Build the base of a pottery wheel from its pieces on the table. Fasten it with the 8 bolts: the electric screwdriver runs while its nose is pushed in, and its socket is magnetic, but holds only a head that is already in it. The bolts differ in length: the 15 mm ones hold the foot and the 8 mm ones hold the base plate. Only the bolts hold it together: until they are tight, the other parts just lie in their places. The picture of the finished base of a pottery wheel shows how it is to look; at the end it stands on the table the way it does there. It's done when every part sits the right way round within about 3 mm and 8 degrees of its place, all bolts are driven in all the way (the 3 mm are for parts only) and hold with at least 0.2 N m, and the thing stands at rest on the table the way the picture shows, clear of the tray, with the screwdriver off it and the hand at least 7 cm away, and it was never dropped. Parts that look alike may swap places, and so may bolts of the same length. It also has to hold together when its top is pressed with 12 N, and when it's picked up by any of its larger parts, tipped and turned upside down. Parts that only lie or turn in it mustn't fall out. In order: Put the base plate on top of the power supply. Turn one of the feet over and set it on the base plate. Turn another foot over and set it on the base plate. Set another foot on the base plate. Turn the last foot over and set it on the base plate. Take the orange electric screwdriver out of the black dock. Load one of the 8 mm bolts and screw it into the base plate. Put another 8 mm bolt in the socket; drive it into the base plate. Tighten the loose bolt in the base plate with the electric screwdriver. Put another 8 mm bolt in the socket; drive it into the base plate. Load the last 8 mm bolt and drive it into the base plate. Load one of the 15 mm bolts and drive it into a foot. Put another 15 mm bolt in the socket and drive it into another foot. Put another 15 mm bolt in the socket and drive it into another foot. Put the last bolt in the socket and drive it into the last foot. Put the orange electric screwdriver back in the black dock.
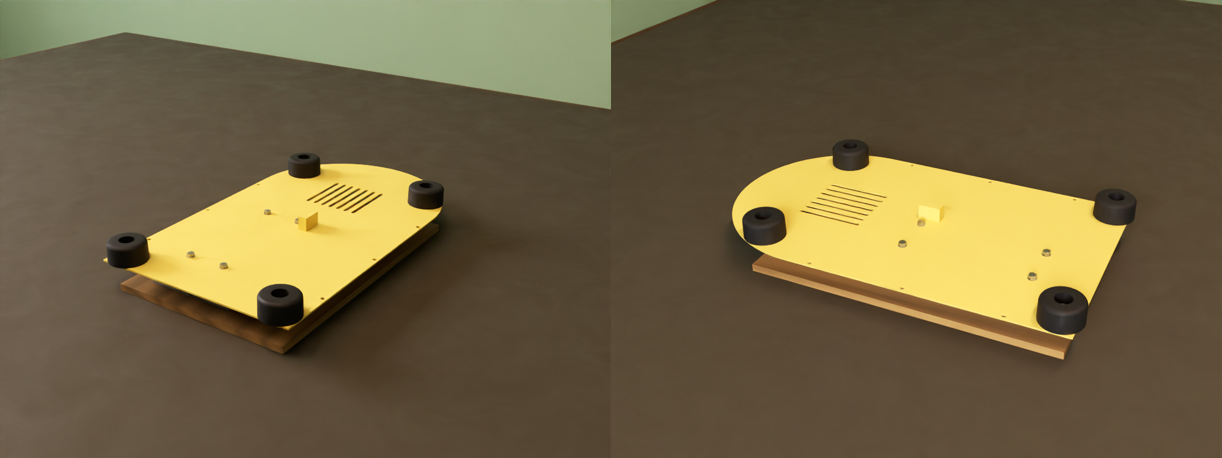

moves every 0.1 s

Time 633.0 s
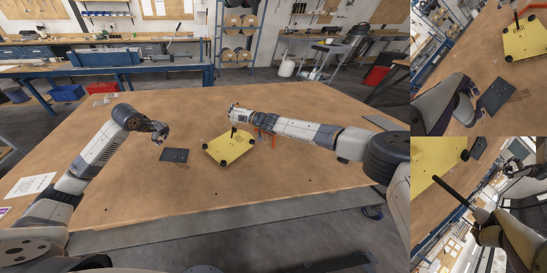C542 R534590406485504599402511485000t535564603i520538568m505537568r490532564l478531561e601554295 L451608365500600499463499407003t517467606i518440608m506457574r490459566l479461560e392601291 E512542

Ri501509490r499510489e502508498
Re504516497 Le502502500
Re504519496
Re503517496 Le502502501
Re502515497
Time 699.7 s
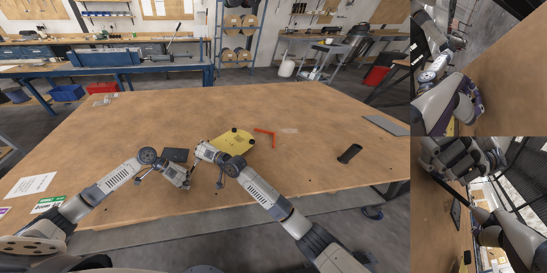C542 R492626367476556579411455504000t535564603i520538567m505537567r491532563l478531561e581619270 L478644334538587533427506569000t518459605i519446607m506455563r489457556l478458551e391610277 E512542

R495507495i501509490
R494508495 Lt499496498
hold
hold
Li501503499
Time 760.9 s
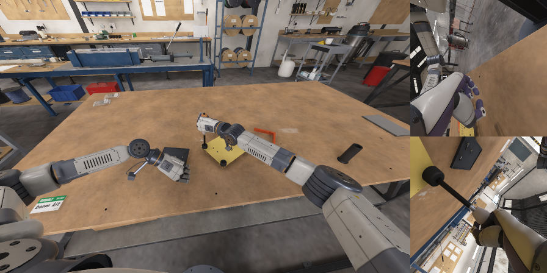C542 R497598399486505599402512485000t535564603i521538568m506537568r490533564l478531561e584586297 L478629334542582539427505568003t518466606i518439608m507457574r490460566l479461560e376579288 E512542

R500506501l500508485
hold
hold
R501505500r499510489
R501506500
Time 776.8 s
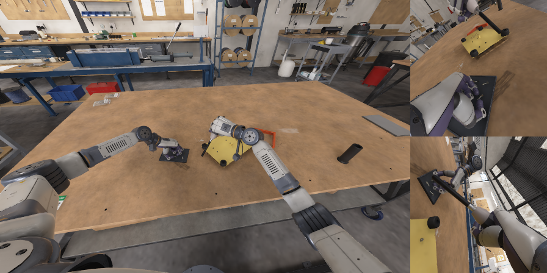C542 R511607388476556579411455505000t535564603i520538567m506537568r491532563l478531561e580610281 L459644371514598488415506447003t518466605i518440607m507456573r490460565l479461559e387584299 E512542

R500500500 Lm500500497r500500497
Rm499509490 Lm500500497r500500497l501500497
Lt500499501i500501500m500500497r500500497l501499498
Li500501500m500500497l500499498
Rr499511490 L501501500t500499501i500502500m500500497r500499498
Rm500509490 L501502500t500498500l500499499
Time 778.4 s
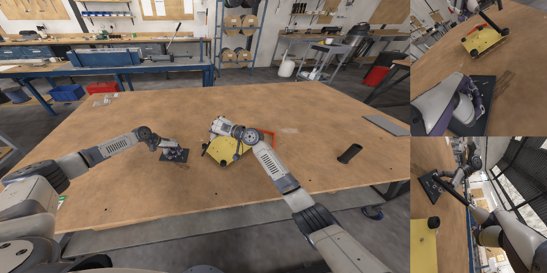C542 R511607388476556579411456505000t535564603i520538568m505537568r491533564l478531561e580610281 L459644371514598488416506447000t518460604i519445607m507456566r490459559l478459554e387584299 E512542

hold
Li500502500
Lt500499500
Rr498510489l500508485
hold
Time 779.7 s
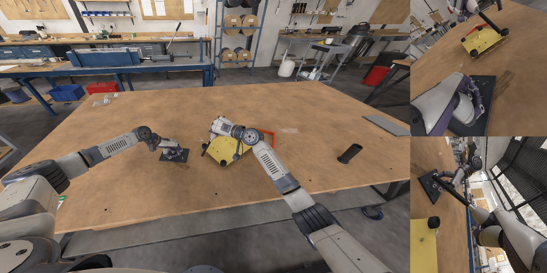C542 R511607388476556579411456505000t535564603i520538567m505537567r491533564l478531561e580610281 L459644371514598487415506448000t518460605i520446607m507455565r490458558l478458552e387584299 E512542

L502494501500519500500
L502496501500525500500i500504498m500500499
L502499501500528500500t501496498r500499499
L502499501500528500500
L502498501500529500500i501504498
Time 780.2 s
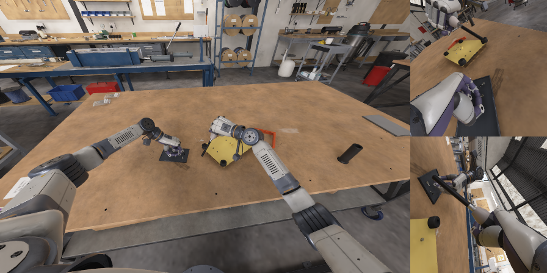C542 R511607388476556579411456505000t535564603i520538567m505537567r491533563l478531561e580610281 L460642371509598483401506486000t518459605i519446607m507455563r490457556l478458551e397586307 E512542

L502498501500529501500
L502499501500529501500
L502500501499529501500
L502501500499528500500
L502501500500529500500
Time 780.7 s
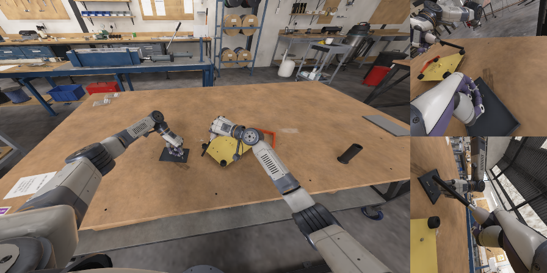C542 R511607388476556579411456505000t535564603i520538567m505537567r491533563l478531561e580610281 L461642372500598481407507535000t518459605i519447607m507455563r490457556l478458551e413585318 E512542

L502500500500528501500
L502500500500528501500
L502502500500524501500
Rl500508486 L502504500500518500500
L501505500500510500500
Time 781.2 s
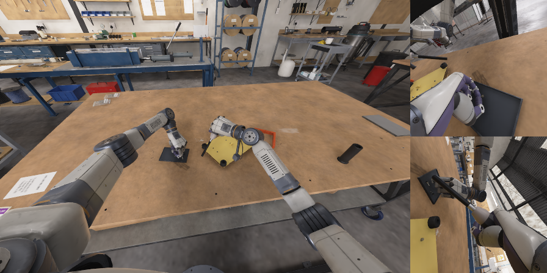C542 R511607388476556579411456505000t535564603i520538567m505537567r491533564l478531561e580610281 L461643372492598483430506571000t518459605i519447607m507455563r490457556l478458551e430581325 E512542

L500506500
hold
L500502500
Lt500495498
hold
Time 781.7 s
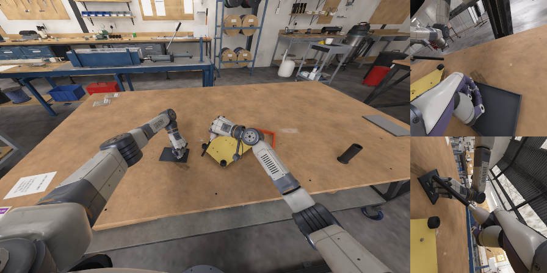C542 R511607388476556579411455505000t535564603i520538567m505537567r491533564l478531561e580610281 L461644372492598484432506573000t518459605i519447607m507455563r490457556l478458551e433581325 E512542

hold
Lt500496498i500503499
Lt500499499i500501499
Lt500501500i500499500
Lt500503500i500497500
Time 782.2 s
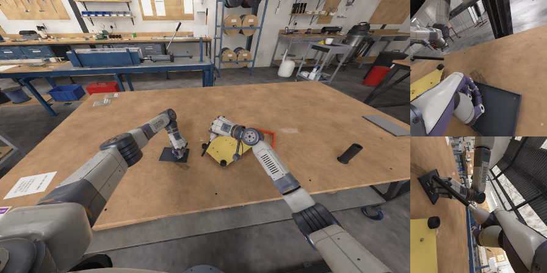C542 R511607388476556579411455505000t535564603i520538567m505537567r491533564l478531561e580610281 L461644372491598484432506573000t518459605i519446607m507455563r490457556l478458551e433581325 E512542

Lt500504500i500496500
Lt500504501
Lt500504501
hold
Lt500505502i500499500
L500498500
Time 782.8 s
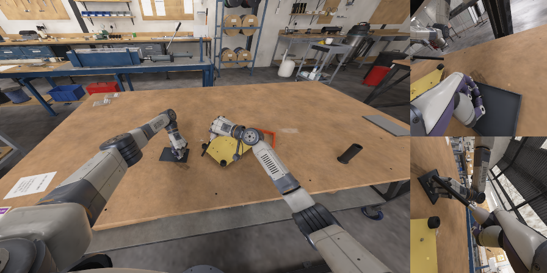C542 R511607388476556579411455505000t535564603i520538567m505537567r491533564l478531561e580610281 L461644372492598484432506573000t518462604i519442607m507455563r490457556l478458551e433581325 E512542

L500493500t500505502
L502485502e495491502
L504478504t499500500i499499500m500501504r500502503l501502502
Rr499510488 L505478504m500502507r500501503l500501503
L504482503i499499501m500502508r500502506l501502506
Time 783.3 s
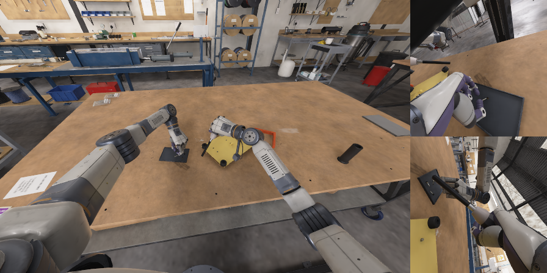C542 R511607388476556579411456505000t535564603i520538567m505537567r491533563l478531561e580610281 L463637373491598484432506573003t518466606i518441607m507456567r490458558l478459553e432577326 E512542

L503489502m500500506r500501504l500500504
Lt500500501m500500502l500500502
Lm499500502r500500502l500500502
Rm500509490 Lm499500502r500500502
Lr500500502
Rl501508486 Lr500500502l500500501
hold
Rr499511489
Lr500501501l501501501
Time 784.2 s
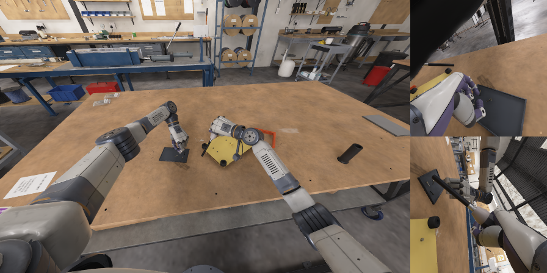C542 R511607388476556579411456505000t535564603i520538567m506537567r491533563l479531561e580610281 L463634374492598483432506573002t517466607i518440608m506457573r490460566l479461559e432576327 E512542

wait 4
Rl500508486
hold
hold
hold
Rr498510489
hold
hold
hold
L499500499500499500500
L499499499500496500500
L499500499501492501500
L499500500501486501500
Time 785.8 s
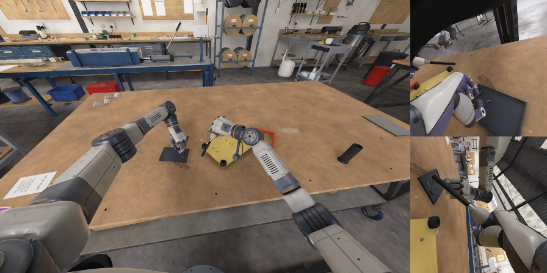C542 R511607388476556579411455505000t535564603i520538567m506537567r491532563l478531561e580610281 L463634373492598484427505568002t517466607i518440608m506457573r490460566l479461560e429577326 E512542

Rl500508486 L498500499501480501500
L497499499501475500500
L497499498501472500500
L497500498501471500500e460505481
L498500498501471501500
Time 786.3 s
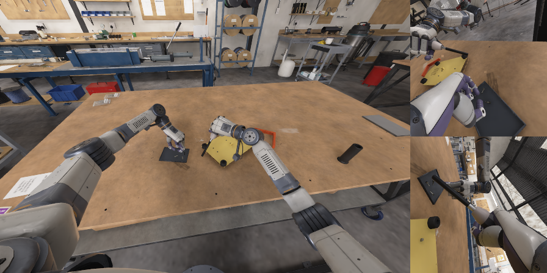C542 R511607388476556579411455505000t535564603i520538567m506537567r491532563l478531561e580611281 L462634373498598482404503529002t517466607i518440608m506457574r490460566l479461560e412581319 E512542

Rm499509490 L498499498502471501500
Rr499511490 L498499499502471500500
L497500498502471500500
L497500498501471500500
L497500498501471501500
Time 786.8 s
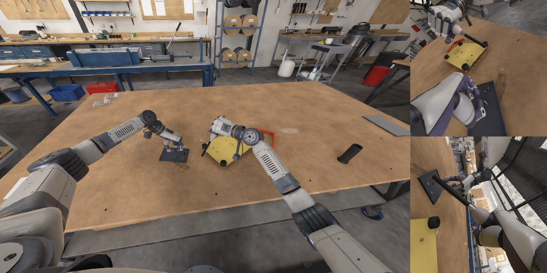C542 R511607388476556579411455505000t535564603i520538567m505537567r491533564l478531561e580610281 L461634372504599485402501480002t517466607i518440608m506457574r490460566l479461560e396582308 E512542

L498499498501471501500
L498499498502471501500
L498500498501470501500e479490484
L497500498501470501500
Rr499510489 L498500498501471500500
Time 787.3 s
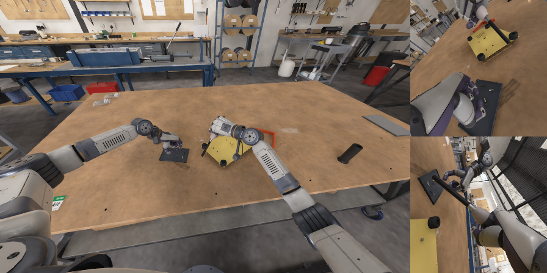C542 R511607388476556579411455505000t535564603i520538567m505537567r491533564l478531561e580610281 L460634372507599489421499439002t517466607i518440608m506457574r490460566l479461560e385578300 E512542

L499500498502471500500
L499500498502471501500
L499499498501471501500
L499500498501470501500
Rm500509491 L498500498501470501500
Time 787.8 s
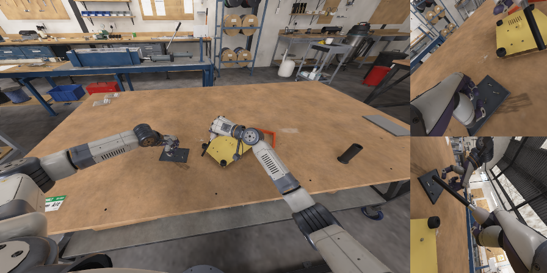C542 R511607388476556579411455505000t535564603i520538567m505537567r491533564l478531561e580610281 L459634371509599496461500408002t517466607i518440608m506457574r490460566l479461560e382578297 E512542

L498500498501471501500
L499499499501471501500
Rr498510489 L499499499502471501500
L499499498502470501500
L499500498501470501500e517511512
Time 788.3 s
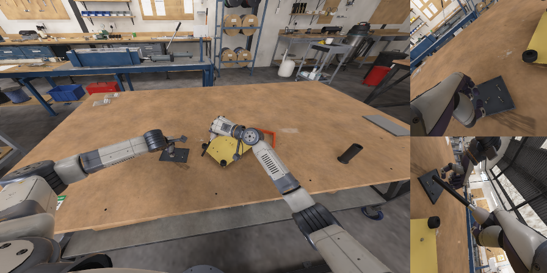C542 R511607388476556579411456505000t535564603i520538567m505537568r491533564l478531561e580610281 L458634371508600503510502401002t517466607i518440608m506457574r490460566l479461560e387584299 E512542

Rm500509490 L499500498501471501500
L499500499501473502500
L499500499501475502500
L500500499500480501500
L500501498500486501500
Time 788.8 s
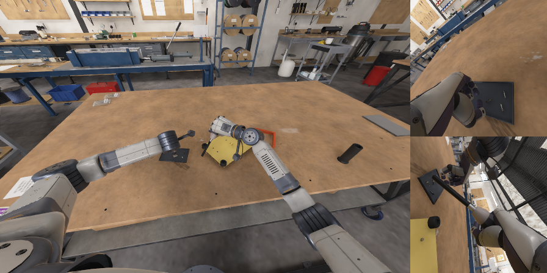C542 R511607388476556579411456505000t535564603i520538567m506537568r490533564l478531561e580610281 L458634370504600507554504416002t517466607i518440608m506457574r490460566l479461560e396589304 E512542

L499500499500492501500
Rr499510489
L500500500
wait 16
Rm499509490
hold
hold
hold
hold
hold
Rm500509490
hold
hold
L502507501
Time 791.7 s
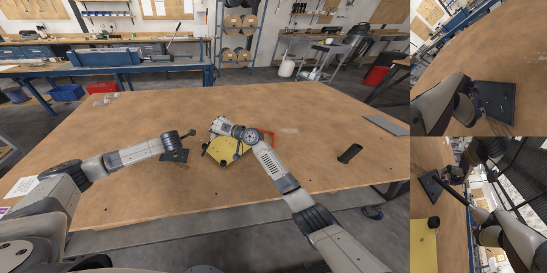C542 R511607388476556579411456505000t535564603i520538567m505537568r491533564l478531561e580610281 L458634370502600508558505418002t517466607i518440608m506457574r490460566l479461560e398591305 E512542

L505515502
L506522502500500499500
L505523502
L502517501e503504500
L501510500
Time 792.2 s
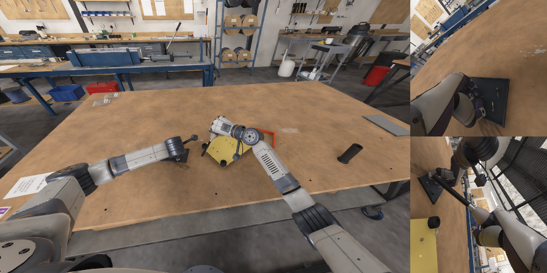C542 R511607388476556579411456505000t535564603i520538567m505537568r491533564l478531561e580610281 L460643371503600507558504418002t517466607i518440608m506457574r490460566l479461560e400594305 E512542

Ri501509491
hold
Rr499510488
hold
Ri501509490 Lt500501501
hold
Lt500502501
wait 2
L500502500t500501500i500501499
Lt500498499i500503498m500499499r500500499l500500499
Rr499510489 Lm500500497r500500497l500500497
Li500503499
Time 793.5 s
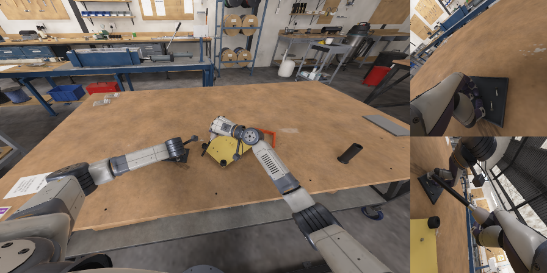C542 R511607388476556579411456505000t535564603i520538568m505537567r491532563l478531561e580610281 L460644371504600508558504418000t518465605i518442607m506457572r490460565l479461558e400594305 E512542

L500500500t500499500m500500497r500500497l501500497
Lt500499500i500501500m500500497r500500497l501499498
Lt500499500i500501500l500499498
Lt500499500i500501500m500499498r500499498
Lt500499500i500501500m500499498r500499498l500499499
Lt500499500i500501500l500499499
Lt500499500r500499499
Lt500499500i500501500
Lt500499500i500501500
Lt500499500i500501500
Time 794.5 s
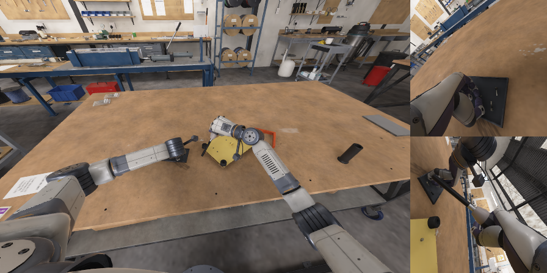C542 R511607388476556579411456505000t535564603i520538568m505537567r491532563l478531561e580610281 L460644371503600508558504418000t518461605i519445607m506456566r490459559l478459554e400594305 E512542

Lt500499500i500501500
Rr498511489 Lt500499500i500501500
Lt500499500i500501500
Lt500499500i500501500
Lt500499500
Lt500498499i500502499e504512494
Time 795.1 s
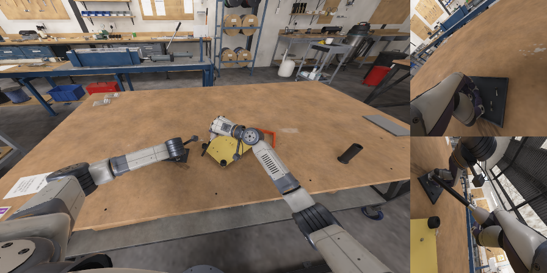C542 R511607388476556579411456505000t535564603i520538568m505537568r491533563l478531561e580610281 L460644371503600508558504418000t518460605i519446607m506456566r490459559l478459554e400594305 E512542

L500498500t500496499i500504499m500500498r500499498l500500499
L500497499m500499498l500499498
L500492500m500499498r500499498
L499488499t501495498i501504498m500499498r500499498l500499498
L497483498
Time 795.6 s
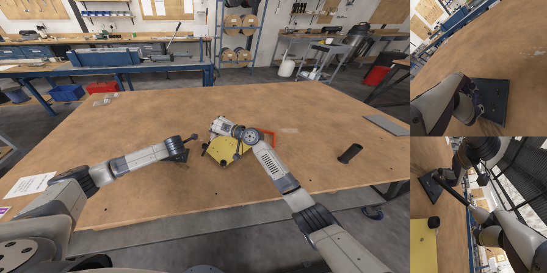C542 R511607388476556579411455505000t535564603i520538568m505537568r491533563l478531561e580610281 L460640371503600508558504418000t518459606i519447607m506455563r490457557l478458551e401596304 E512542

L495481497i501505497
Ri501509489 L495482497
L496485496
L497491498
hold
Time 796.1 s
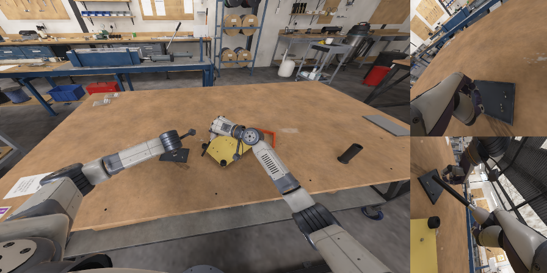C542 R511607388476556579411455505000t535564603i520538567m505537567r491532563l478531561e580610281 L458633369503600508558504418000t518459606i519447607m506455563r490457556l478458551e398594304 E512542

hold
hold
hold
Rr499511490
hold
hold
hold
hold
hold
Rr499510489
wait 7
Ri500509490
hold
hold
Ri501509490r498510489
hold
hold
hold
hold
hold
L501500499499502501500
L502499498497505501500i501505498
L503499496495510501500
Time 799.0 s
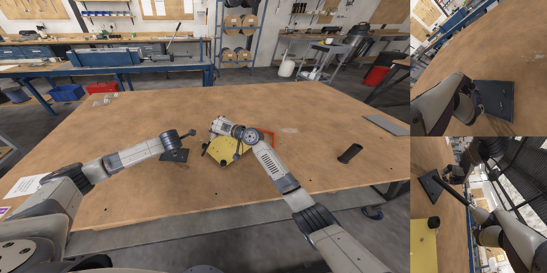C542 R511607388476556579411456505000t535564603i520538567m505537567r490533564l478531561e580610281 L458634369503600506555503417000t518460606i519447607m506455563r490457556l478458551e398593304 E512542

Rr499510489 L504499495492515502500
L505500492490520503500
L507500491488524504500e494487503
L507499490487526504500
L508499490488527503500
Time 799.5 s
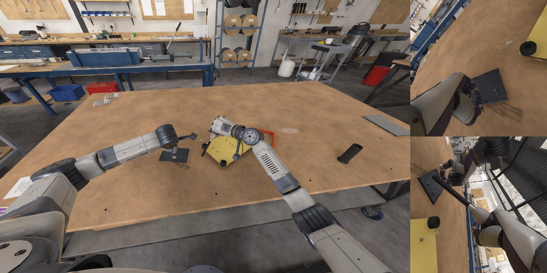C542 R511607388476556579411456505000t535564603i520538567m505537567r491533564l478531561e580610281 L461633364495599486519487403000t518460606i519447608m506455563r490457556l478458551e396588305 E512542

L508500489489527502500
L508501489491528502500
L507500489492528501500
L507500489493529500500
L508500489494529499500
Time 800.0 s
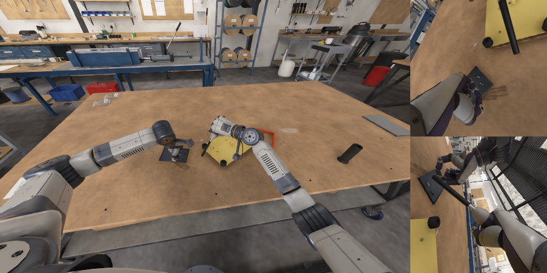C542 R511607388476556579411455505000t535564603i520538567m505537567r491533564l478531561e580610281 L465633358484596477471473408000t518460606i519447608m506455563r490457556l478458551e394585305 E512542

L508500489495529498500
L507499488497529498500
L506499488498529498500
L506500487500529497500
L506500487501529496500
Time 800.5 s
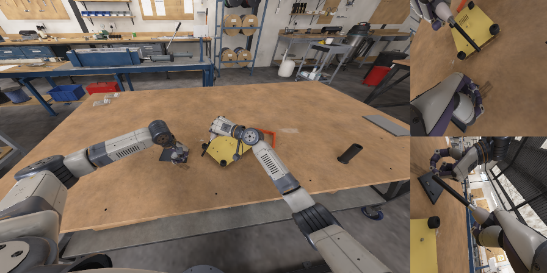C542 R511607388476556579411455505000t535564603i520538567m505537567r491533564l478531561e580610281 L468633352477596484429472435000t518460606i519447608m506455563r490457556l478458551e391584303 E512542

L505500487502529495500
L505500488502529495500e492495495
Ri502509490 L506500488504529494500
L506499488505528494500
R498501497 L505499486507528493500
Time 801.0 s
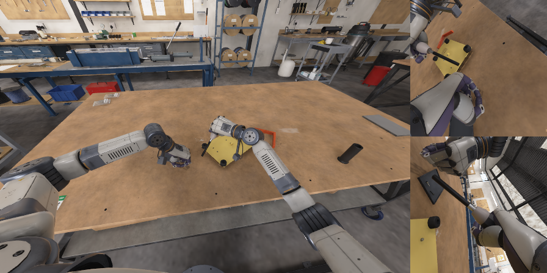C542 R511607388476556579411455505000t535564603i521538567m505537567r491533563l478531561e580610281 L471633347482598501404483476000t518460606i519447608m506455563r490457556l478458551e387582300 E512542

R495502493i501509490 L504499487508528493500
R491505488e503505494 L504500487509527492500
R489507486e508503494 L505501486509527492500
R487509484 L504501486510527491500
R487509484 L504500487511526491500
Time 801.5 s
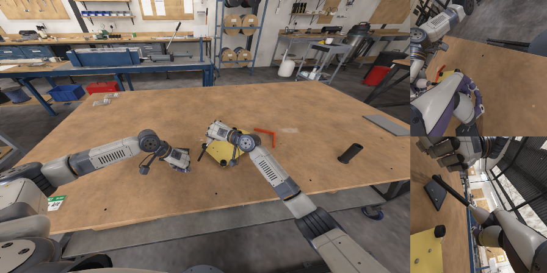C542 R506610382476556579411456505000t535564603i520538567m505537567r491533563l478531561e581612278 L474633341502598521402497521000t518460606i519447608m506455563r490457556l478458551e383582295 E512542

R485510482 L504500487513525490500
R484510482 L504501487514525489500t501494496
R485511482i500509490 L503502487514524489500
R487512484 L503503488513522489500
R487510485 L503507489512519490500
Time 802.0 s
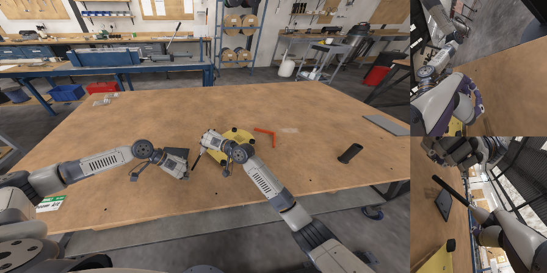C542 R499616374476556579411456505000t535564603i520538567m505537567r491533564l478531561e579618273 L477633335531588536419505558000t518460606i519447608m506455563r490457556l478458551e378582289 E512542

R488510486 L502511492510515492500
R490508488 L501514494507510495500
R492507491 L501515496503506497500
R494506493i501509490 L501512498501503499500
R496505495 L501508500
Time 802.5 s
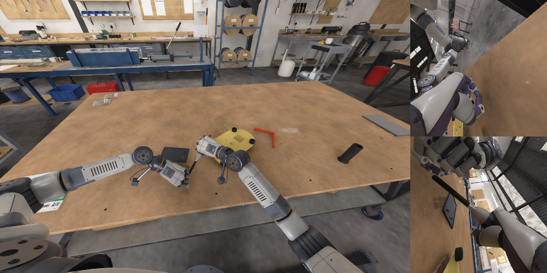C542 R495620369476556579411455505000t535564603i520538567m505537567r491533564l478531561e576622269 L478639333542582539427505568000t518460606i519447608m506455563r490457556l478458551e378585286 E512542

R497503496
R498502497 L500500500
R498501498 Le499496501
hold
hold
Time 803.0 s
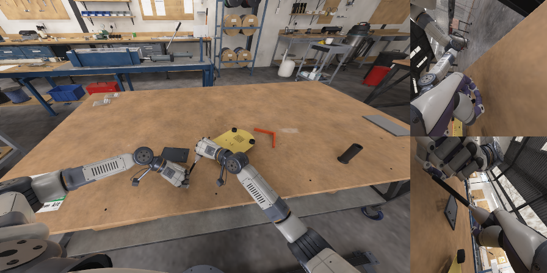C542 R494621368476556579411455505000t535564603i520538567m505537567r491533564l478531561e576623268 L478640334542582539427505568000t518460606i519447608m506455563r490457556l478458551e378585287 E512542

Rr499510488
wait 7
Rr499510489
hold
hold
hold
R500499499
R500498499
R500499499
R499500499
R498501498
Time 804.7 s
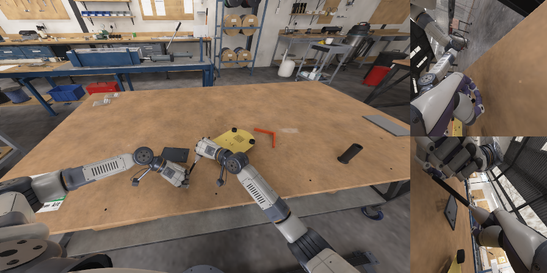C542 R493621368476556579411455505000t535564603i520538567m505537567r491532563l478531561e576623268 L478640334542582539427505568000t518460606i519447608m506455563r490457556l478458551e378585287 E512542

R498502497
R497503497
R497504497
R496505496 L500500500
R496505496
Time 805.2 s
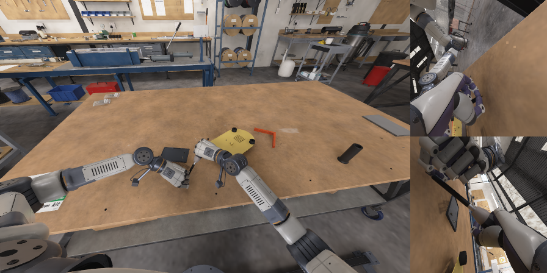C542 R492622367476556579411455505000t535564603i520538567m505537567r491532563l478531561e575623267 L478640333542582539427505568000t519460606i519447608m506455563r490457556l478458551e378585286 E512542

R496506496
R496506496r498511490 Lt498494497
R497504496500501500500
Lt498496497i500502499
Lm500501502r500501501l501501501
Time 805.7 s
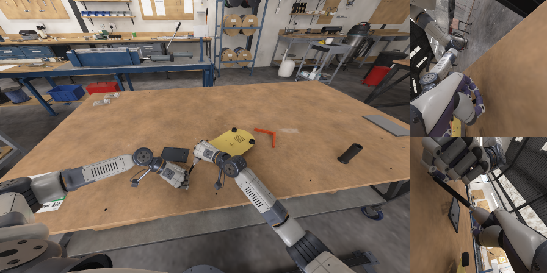C542 R492624366476556579411455505000t535564603i520538568m505537568r490533564l478531561e574624266 L478641333542583538427505569000t520460606i519447608m506455563r490457556l478458551e378585286 E512542

Lr500501502l501501502
R500500499 Lm500501503
R501498500 Lt498497498i500501499m500500501
R502497500r499510489 Lt500499500i500501500m500499499r500500499l500500499
R501498500m500509491 Lt500502500i500499500
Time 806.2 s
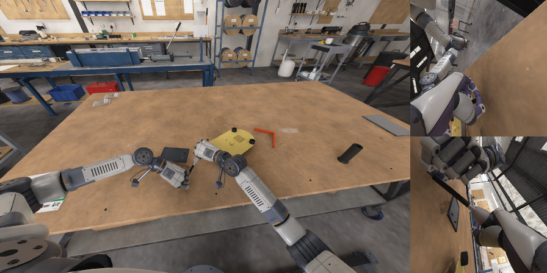C542 R492623366476556579411455505000t535564603i520538568m505537568r490533564l478531561e575624266 L478640333542582538427505568000t520460606i519447607m506456565r490458558l479459553e378585286 E512542

R501498500 Lt500504500i499496500
Lt500502500i500499500
R500498500 L500498501t500503500i500497500
R501497501i502509490 L500497500t499503500i499496500m500500502r500501502l500501502
R502495502 L500495500t498503500i499494500m500501506l500501504
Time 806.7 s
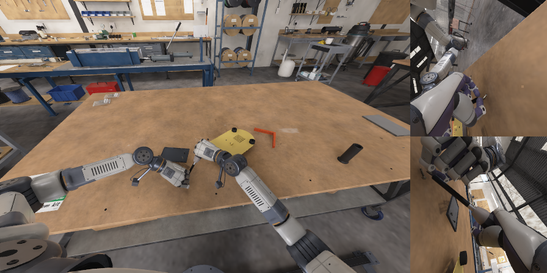C542 R492622367476556580411455505000t535564603i520538568m506537568r491533564l478531561e575624266 L478639333542582539427505568000t520464606i519443607m506455564r490458557l478459552e378585286 E512542

R504494503m500509490 L500491500i499496501m500502508r500501506l500501503
R505494504i501509490 L500485500m500501506l501501505
R505494505 L500480500t499501500m500501504
R503495504 L500478500i500501500m500500502r500500502l500501504
R502496502 L500480499m500500502r500500502l500500502
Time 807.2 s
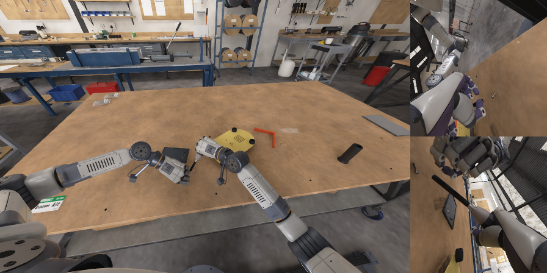C542 R494620369477556580411455505000t535564603i520538567m506537568r491533564l478531561e576622268 L478632334542582539427505568003t518466606i518439608m506457573r491459564l479461558e377582287 E512542

L500488500
Lm500499501r500500502
Ri500509490 L500500500
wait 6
Ri501509490
hold
L499498499
